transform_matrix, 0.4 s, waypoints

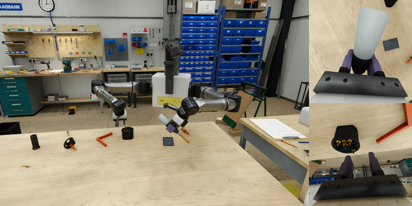R 369 -313 140, -39 -17 -91, 41 -91 -1, 43. L 574 92 243, -10 -57 -82, -98 18 0, 37. Base. Camera 1470 232 689, -92 -24 -32, -25 97 -1
right matrix: 0.825 0.411 -0.387 0.369 0.376 -0.912 -0.167 -0.313 -0.422 -0.007 -0.907 0.140; gripper: 0.043
left matrix: -0.145 -0.984 -0.099 0.574 -0.805 0.175 -0.566 0.092 0.575 -0.002 -0.818 0.243; gripper: 0.037
base: 0.000 0.000 0.000

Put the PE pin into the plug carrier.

right matrix: 0.936 -0.012 -0.353 0.370 -0.011 -1.000 0.005 -0.389 -0.353 -0.001 -0.936 0.152
left matrix: -0.145 -0.984 -0.100 0.574 -0.804 0.176 -0.567 0.093 0.576 -0.002 -0.817 0.244; gripper: 0.000
